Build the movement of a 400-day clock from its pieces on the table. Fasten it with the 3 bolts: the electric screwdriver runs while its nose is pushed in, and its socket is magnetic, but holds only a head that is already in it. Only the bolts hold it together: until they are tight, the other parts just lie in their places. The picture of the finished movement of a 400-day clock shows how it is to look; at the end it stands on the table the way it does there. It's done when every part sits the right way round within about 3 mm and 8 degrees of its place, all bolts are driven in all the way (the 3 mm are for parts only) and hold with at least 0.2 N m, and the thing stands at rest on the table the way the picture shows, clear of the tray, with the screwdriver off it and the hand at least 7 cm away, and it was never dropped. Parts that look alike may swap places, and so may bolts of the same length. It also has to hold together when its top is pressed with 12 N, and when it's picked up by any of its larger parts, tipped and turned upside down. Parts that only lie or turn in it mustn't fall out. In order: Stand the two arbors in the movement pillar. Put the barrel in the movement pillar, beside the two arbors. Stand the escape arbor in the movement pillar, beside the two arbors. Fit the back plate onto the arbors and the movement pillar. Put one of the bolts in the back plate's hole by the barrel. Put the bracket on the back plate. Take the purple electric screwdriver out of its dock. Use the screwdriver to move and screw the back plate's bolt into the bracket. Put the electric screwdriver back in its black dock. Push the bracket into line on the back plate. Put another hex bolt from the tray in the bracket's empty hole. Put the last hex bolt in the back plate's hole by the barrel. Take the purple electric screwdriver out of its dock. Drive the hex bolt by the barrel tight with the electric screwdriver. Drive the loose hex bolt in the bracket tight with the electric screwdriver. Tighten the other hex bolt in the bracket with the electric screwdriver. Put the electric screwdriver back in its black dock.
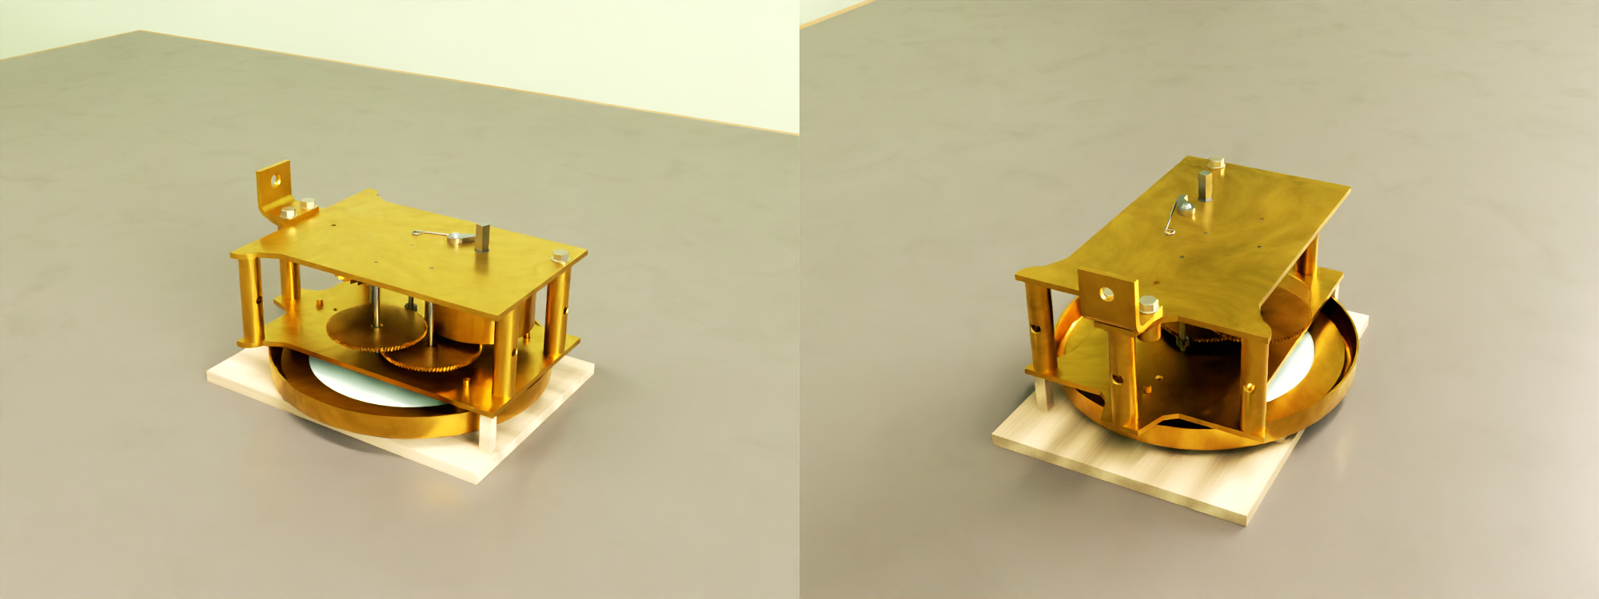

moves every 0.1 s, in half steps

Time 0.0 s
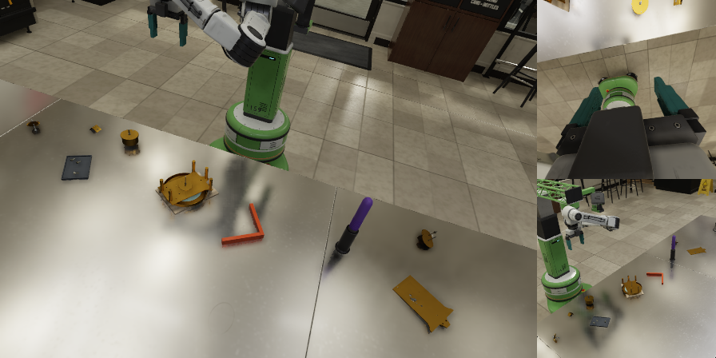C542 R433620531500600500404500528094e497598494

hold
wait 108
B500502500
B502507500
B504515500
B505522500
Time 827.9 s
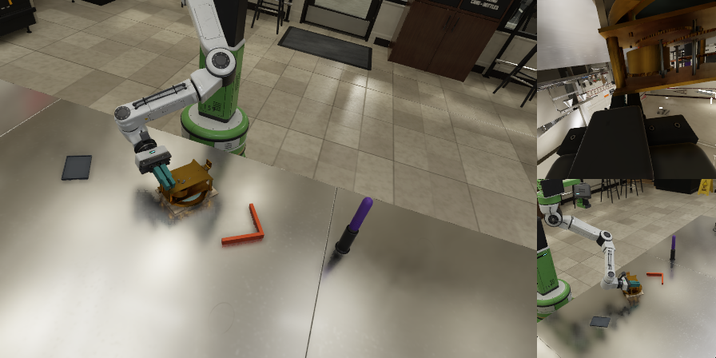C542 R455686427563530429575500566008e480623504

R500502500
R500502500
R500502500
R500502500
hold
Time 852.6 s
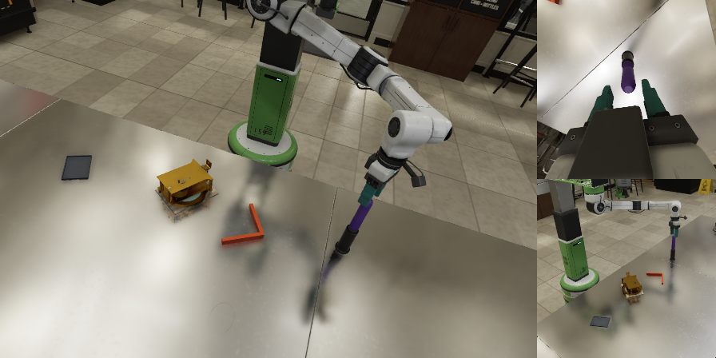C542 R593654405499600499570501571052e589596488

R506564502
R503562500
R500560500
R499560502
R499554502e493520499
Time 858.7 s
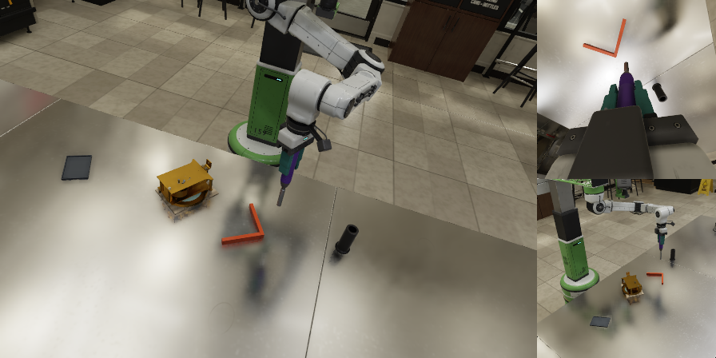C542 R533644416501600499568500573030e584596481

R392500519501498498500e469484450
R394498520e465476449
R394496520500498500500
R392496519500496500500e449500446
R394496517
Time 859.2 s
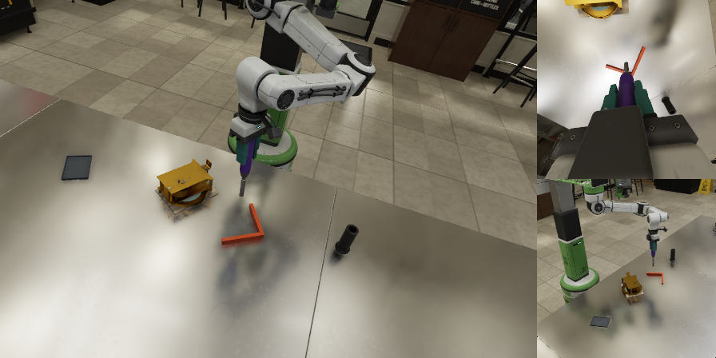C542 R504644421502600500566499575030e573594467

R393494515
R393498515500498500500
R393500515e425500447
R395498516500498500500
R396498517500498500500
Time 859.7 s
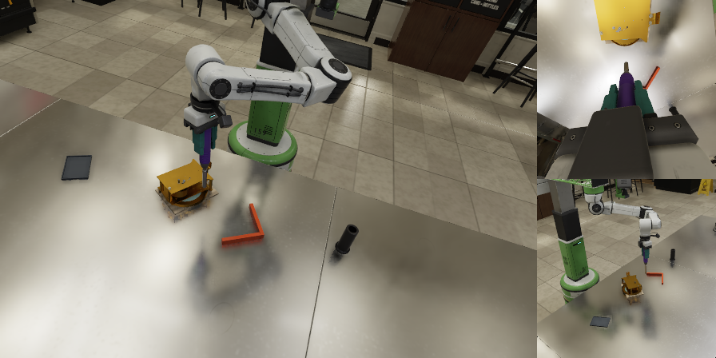C542 R476644425503600500565498576030e554595453

R395498519498498499500
R397498520500498497500e409496462
R399498520
R422510515500498500500
R448524509
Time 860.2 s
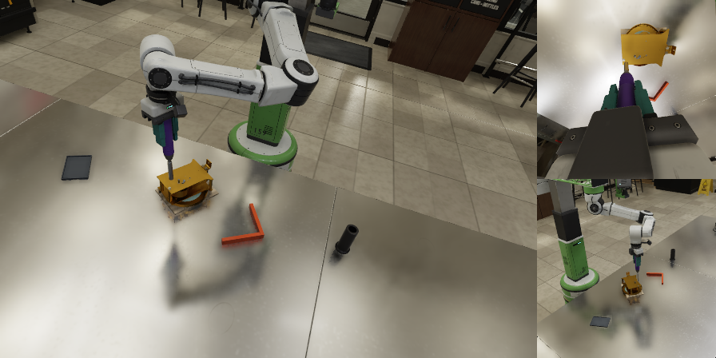C542 R452645429504600500563497577030e531595444

R476530503
R490526502
R499514502
R500504500
hold
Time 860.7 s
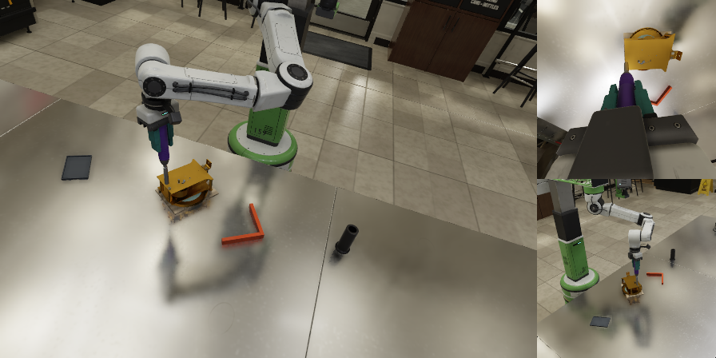C542 R450650430504600500563497577030e528599444

hold
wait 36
R501498498
R504498498
R507500495
R508502494
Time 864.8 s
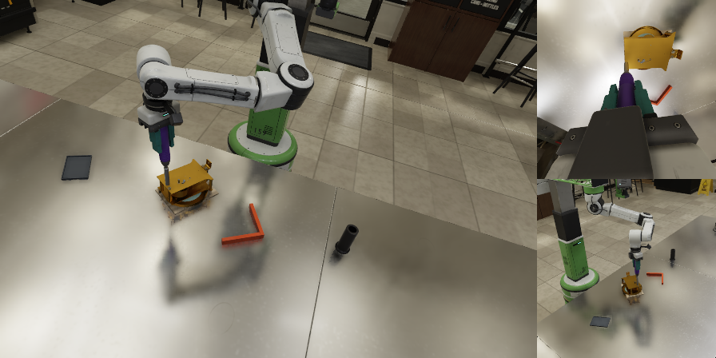C542 R451651429504600500563497577030e529599444

R508502494
R508502494
R505502494
R503502497
hold
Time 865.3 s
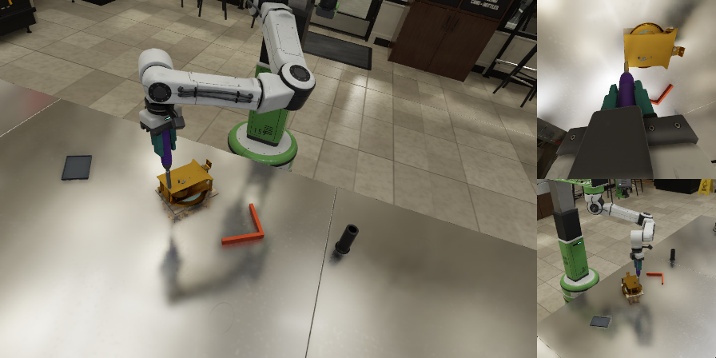C542 R452652428504600500563497577030e530599445

R502500501e501494498
R502502501
R499502502
R499502502
hold
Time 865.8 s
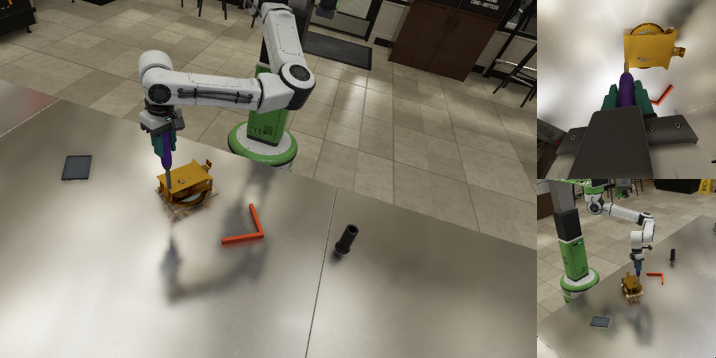C542 R452653428504600500563497577030e530599445

R502500501
R500502500
R499502502
R500498500
hold
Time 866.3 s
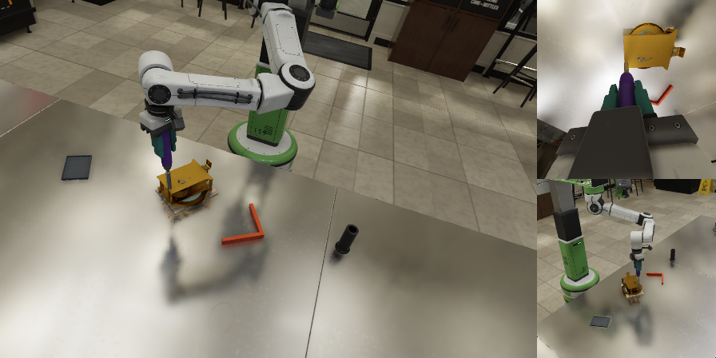C542 R452653428504600500564497577030e530599445

hold
hold
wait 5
R504500501499500504500
R509500505496500507500
R509500505498500506500
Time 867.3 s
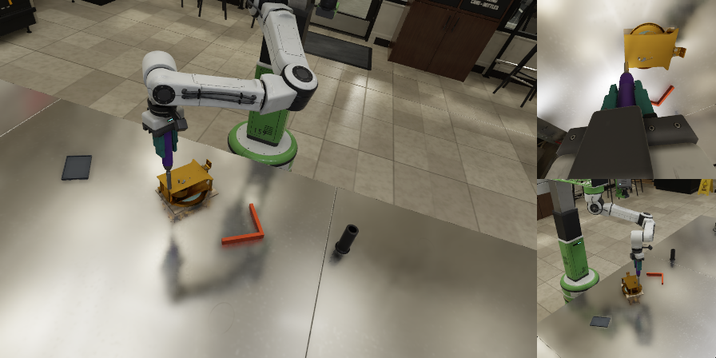C542 R453653428501600499563500577030e533600446

hold
hold
R499502502500500500500
hold
hold
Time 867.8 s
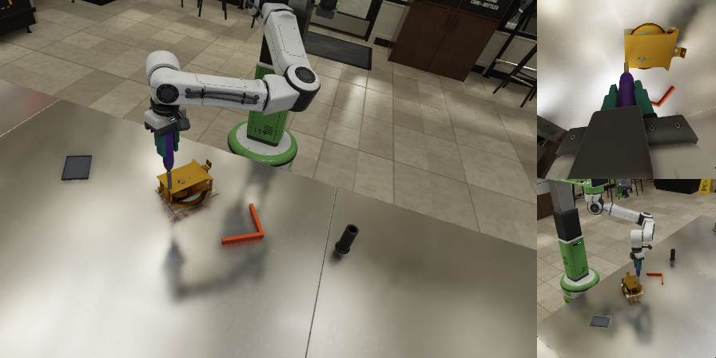C542 R454653428500600499563501577030e534600446

hold
R502502501
R502504501
R502508501
hold
R502506501
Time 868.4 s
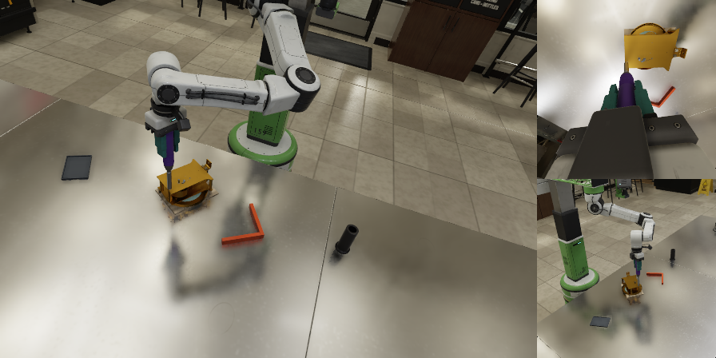C542 R454654428500600499564501577030e534601446

R503506503
R503508503
R502508501
hold
R497506500
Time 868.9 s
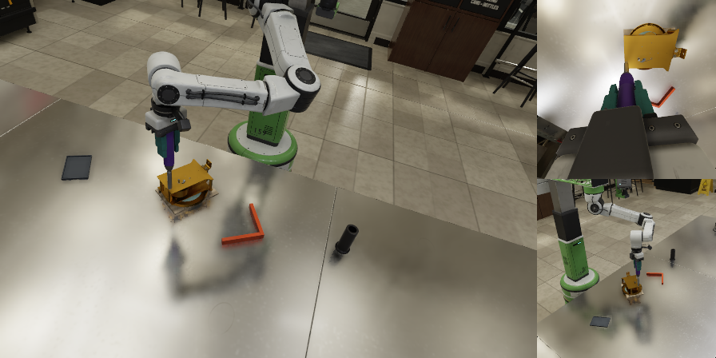C542 R454654429500600498564501577030e534601446

R500508500
R500508497
R498508499
hold
R504508498
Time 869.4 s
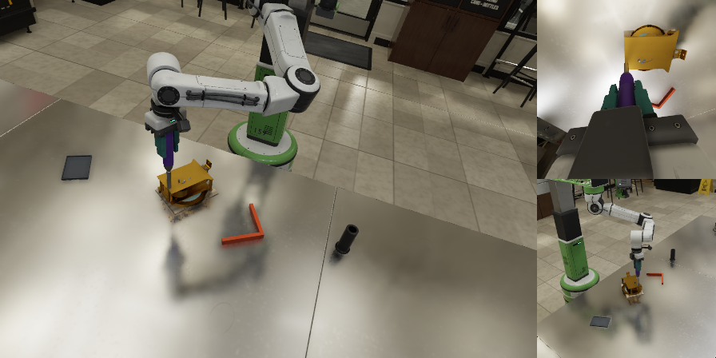C542 R453654429500600500564500577030e534602447

hold
R500508500
hold
R503510500
hold
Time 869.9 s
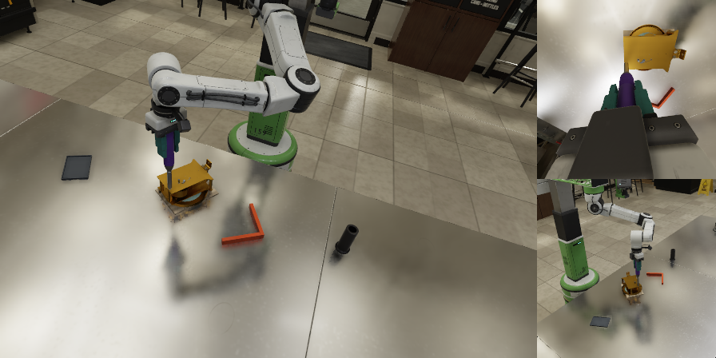C542 R454654429500600500563500577030e534601447

hold
R502508501
hold
hold
R499510502
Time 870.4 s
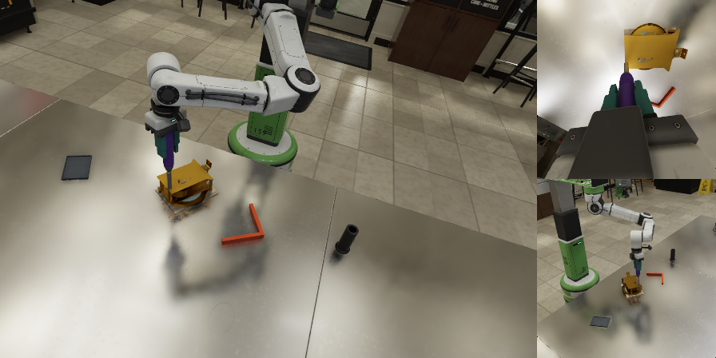C542 R453654429500600498564501577030e534601447

R503510500
hold
hold
R499508502
hold
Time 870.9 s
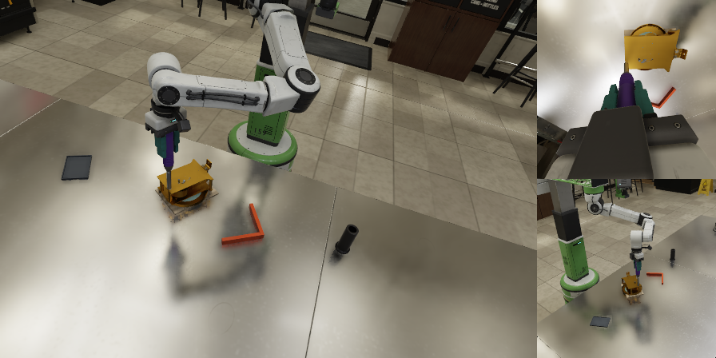C542 R453654429499600499564501577030e534602447

hold
R501510498
hold
hold
hold
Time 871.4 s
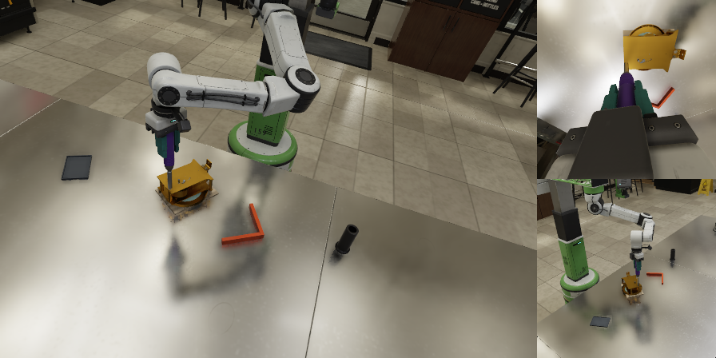C542 R454654429500600500563500577030e534601446

R498508499
hold
hold
hold
hold
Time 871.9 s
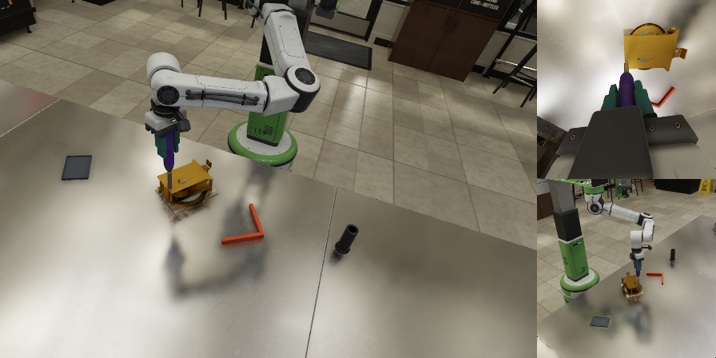C542 R454654429500600499564501577030e534601447

hold
Re460644553
hold
hold
hold
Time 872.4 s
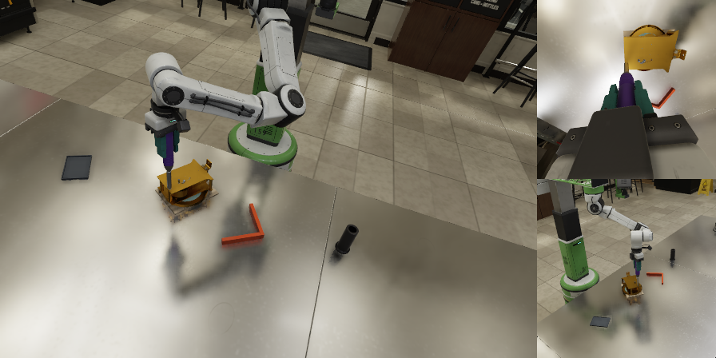C542 R454654429500600500564500577030e529619453

R503508500
R499508504
R499508504
R497508500
R494510498
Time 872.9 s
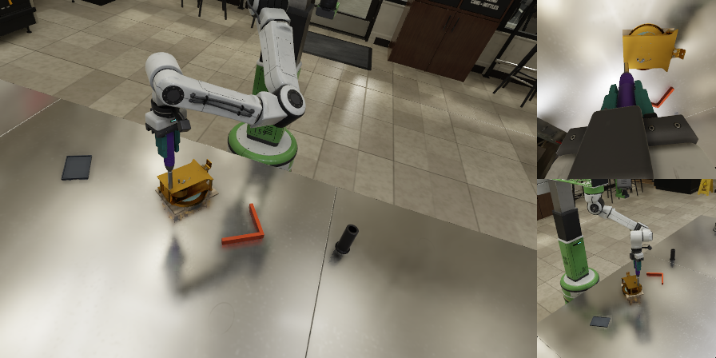C542 R454654429501600499563501577030e529619453

R497510497
hold
R502508494
R501508496
R504508501
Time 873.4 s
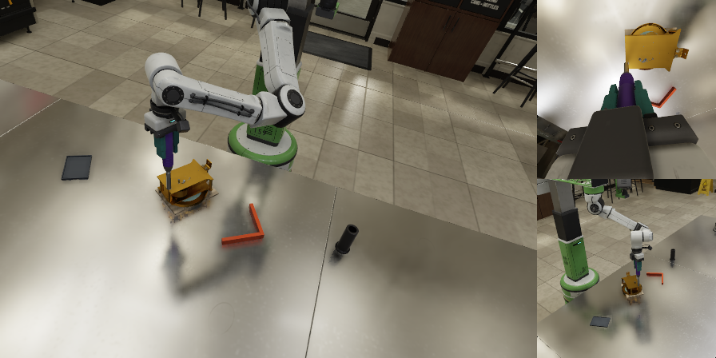C542 R453654428499600499564502577030e529619453

R506508502
R503510503
R502510501
R497508503
hold
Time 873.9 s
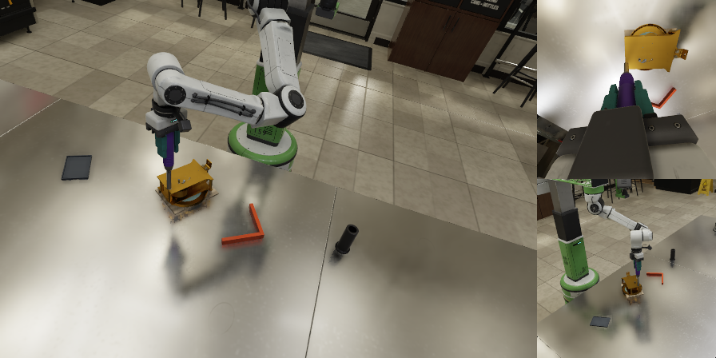C542 R454654429499600498564502577030e530620453

hold
R500510497
hold
R500508500
hold
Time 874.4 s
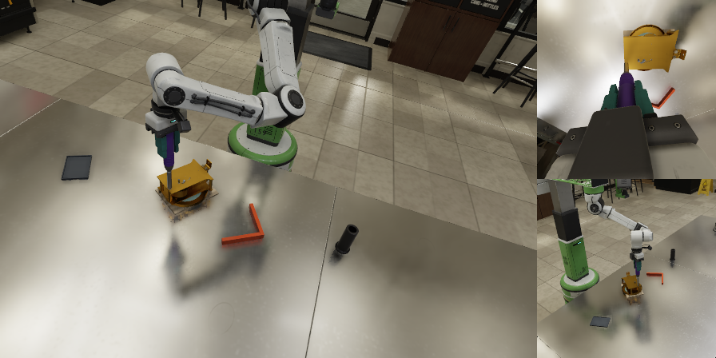C542 R454655429500600500563500577030e529619453

hold
R502510501
hold
hold
hold
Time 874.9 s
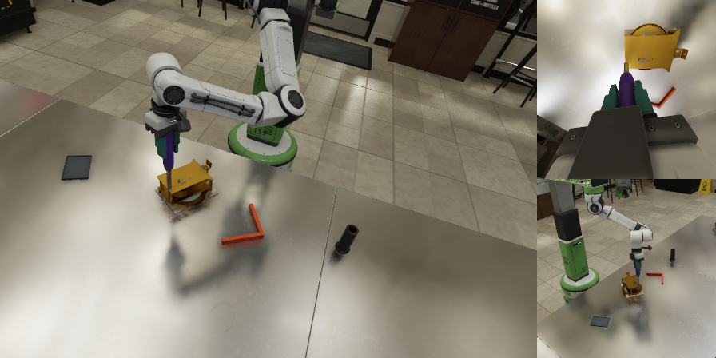C542 R454655429500600498564502577030e529620453

R501508498
R500508497
hold
hold
R503510500
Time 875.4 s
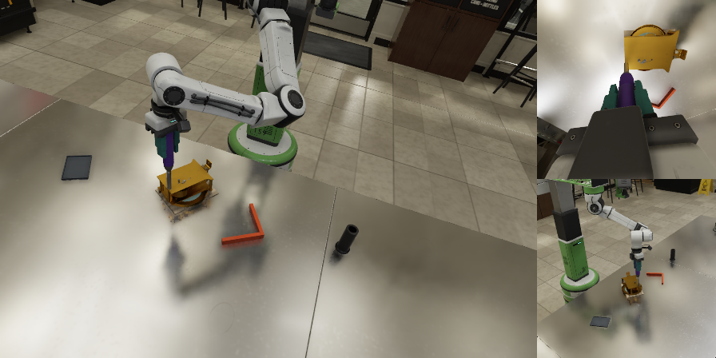C542 R454655429500600500564501577030e529620453

hold
hold
hold
R502508501
hold
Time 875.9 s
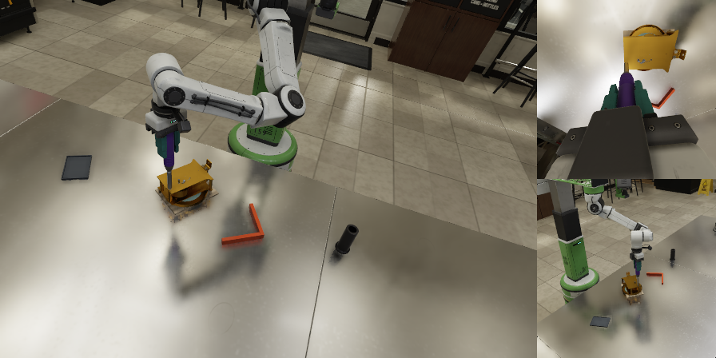C542 R454655429500600500563500577030e529619453

hold
hold
hold
R500508497
Re474558531
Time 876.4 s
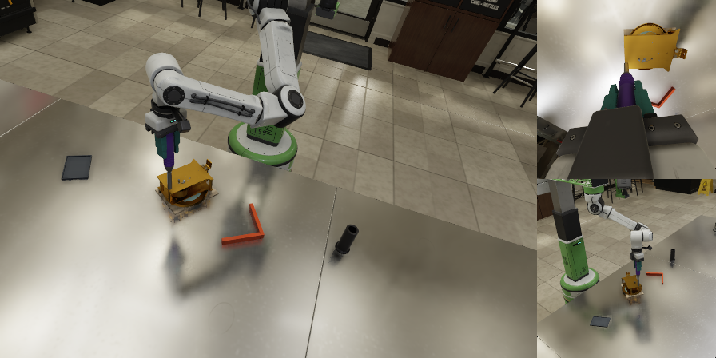C542 R454655429500600498564501577030e529619453

hold
hold
R500508497
R494508500
R496508502
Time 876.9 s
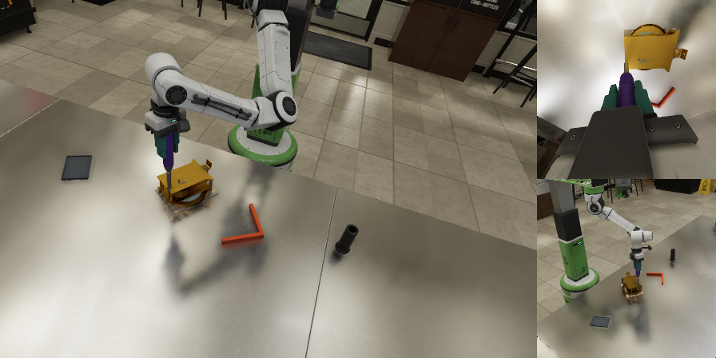C542 R453655429500600499564501577030e525626457

R501508496
R502508494
R504508495
R504506498
R504506501
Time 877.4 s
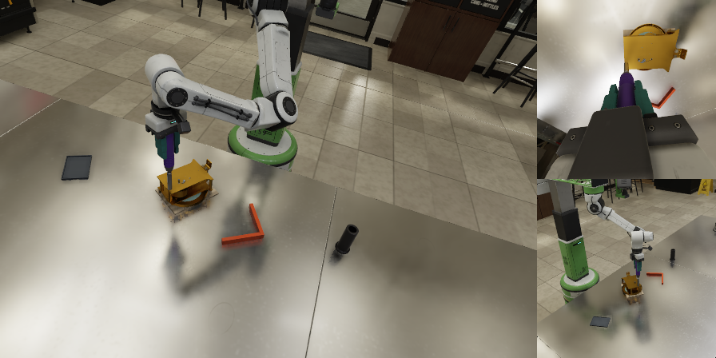C542 R454655429500600500564500577030e526626457

R503508503
R500508503
R497508503
hold
R496506502
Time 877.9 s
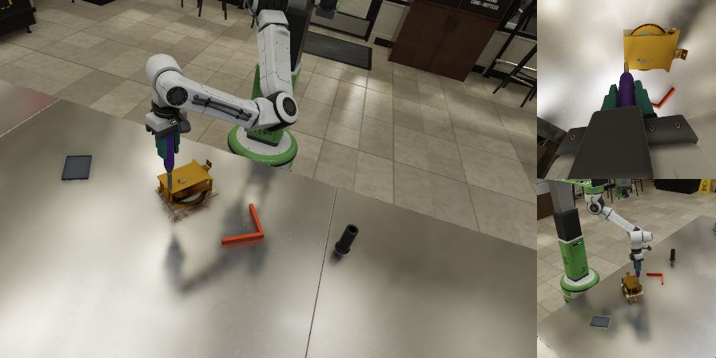C542 R454656429500600498564501577030e526627457

R496508499
R497508497
R501506498
R501506498
R501508498
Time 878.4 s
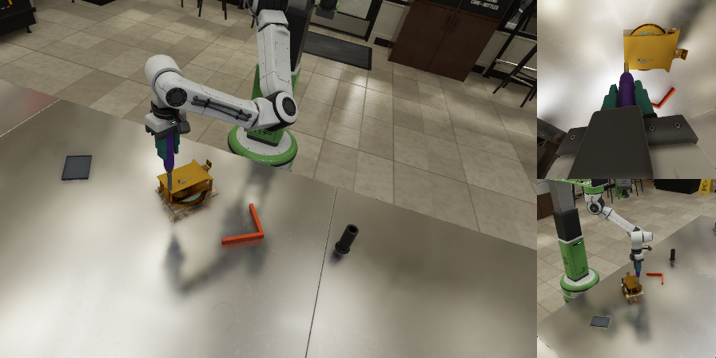C542 R454656429500600499564501577030e526627457

R500508500
R500508500
hold
hold
R500508500
hold
R500510500
hold
hold
R500508500
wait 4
R500510500
hold
hold
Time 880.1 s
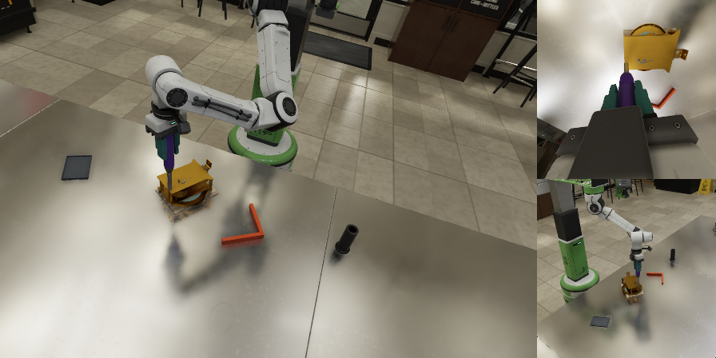C542 R454656429500600499564501577030e526627457

R500508500
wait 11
R500500500
R500492500
R498488499e501488493
R498486499
R498478499e505480488
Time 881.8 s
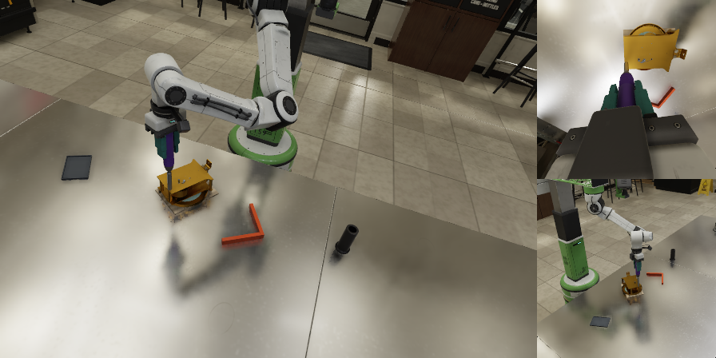C542 R454654429500600499563500577030e526625456

R500476500
R500476500e505480488
R500478503
R508482515503500500500e514482493
R520488532e528486498
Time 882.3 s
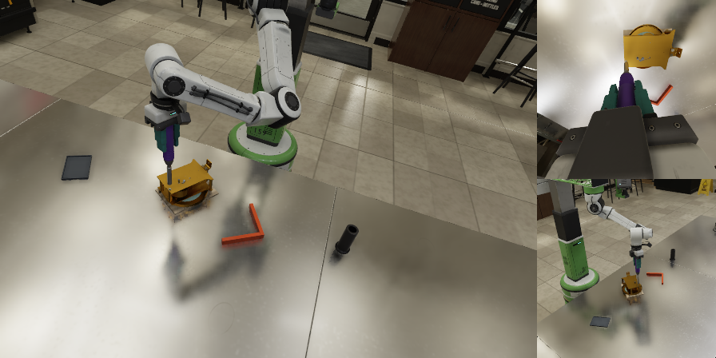C542 R454649430500600500564500577030e527620453

R534494553506500500500e550482503
R547496568508500499500e564474505
R552496578511500499500e574462505
R551498582511500499500e571456505
R546500573510500498500e564452505
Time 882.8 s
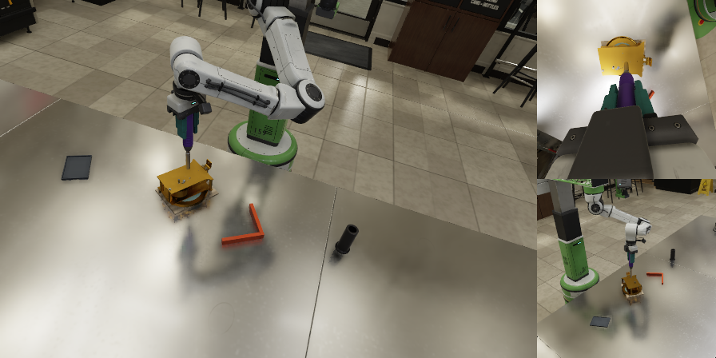C542 R465648447500600506564495577030e543613455

R539502559508500499500e554454504
R526508538e537466503
R514512520503500500500e521480502
R505508507
R502502501
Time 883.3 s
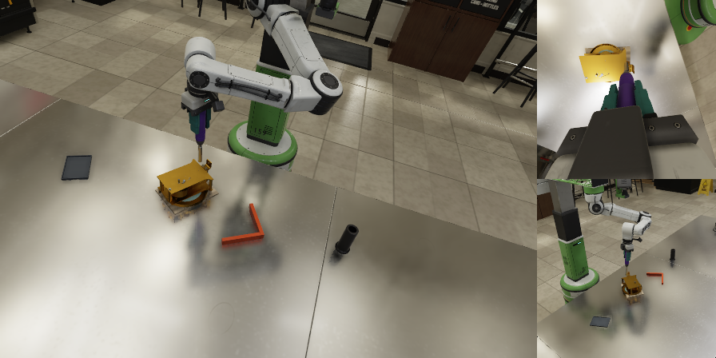C542 R471651456501600510564492577030e552606455

hold
hold
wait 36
R501498498e503492497
R505498497e505482497
R507498495e510478498
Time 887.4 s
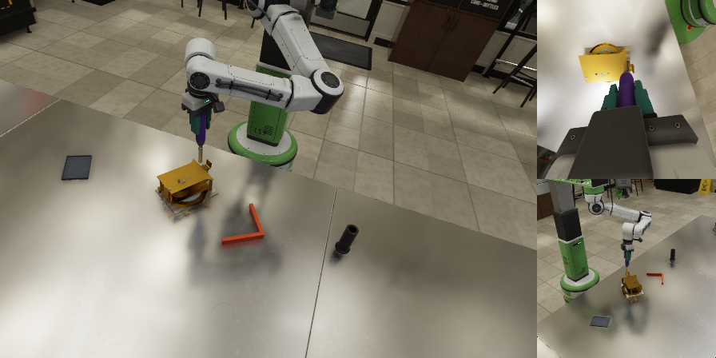C542 R472651456501599510564491577030e552604455

R507498495e510476498
R507500495
R508498494
R508498494
R508498496
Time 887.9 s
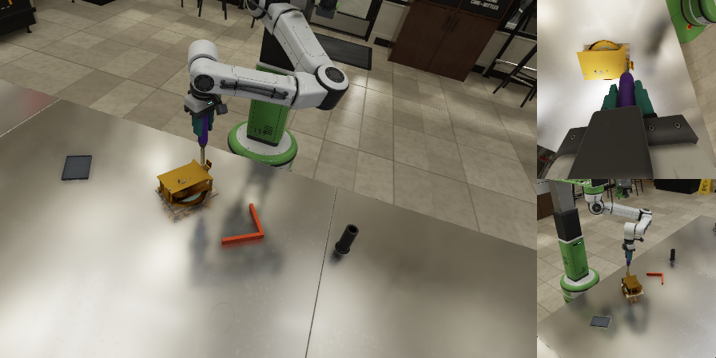C542 R474651454501599510563492577030e555601455

R507500498
hold
R500500500
Re500494497
R500500500
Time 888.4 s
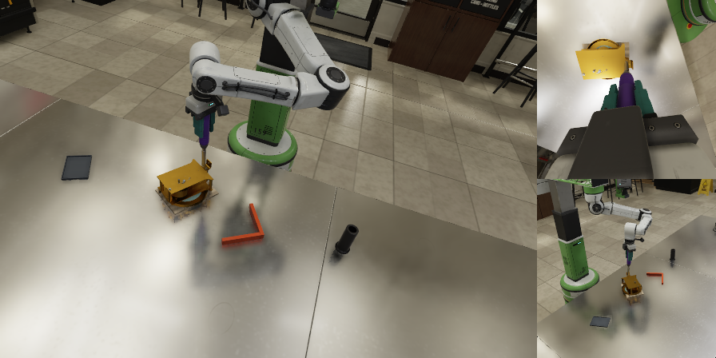C542 R475652454501599510564492577030e556601456

R500500500
R499502502
R499502502
R500502503
hold
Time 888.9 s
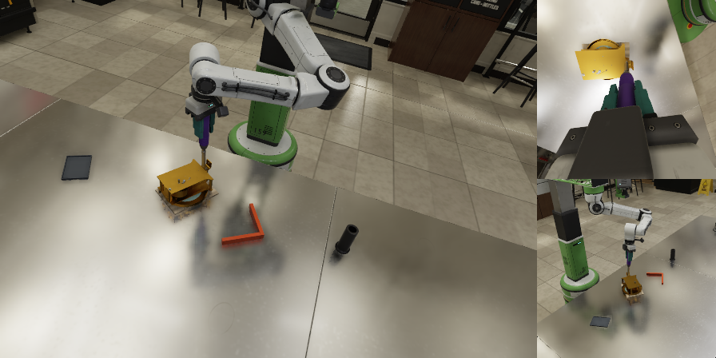C542 R475653454501599510564492577030e556601456

R500498500
hold
hold
hold
hold
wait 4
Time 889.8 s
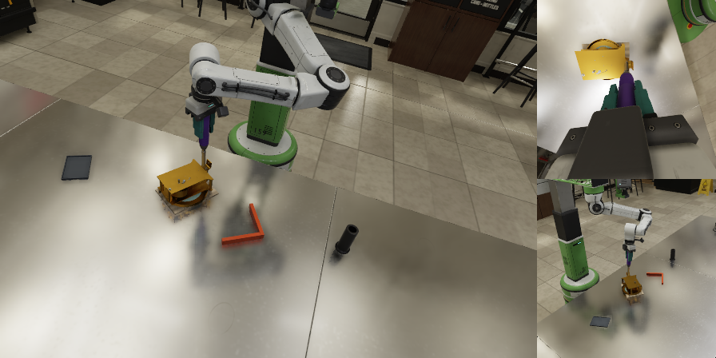C542 R475653454501599510564492577030e556601456

R500498506497500500500
R498500514492500501500
R499502520486500501500
R500504521486500501500
R501504517490500502500
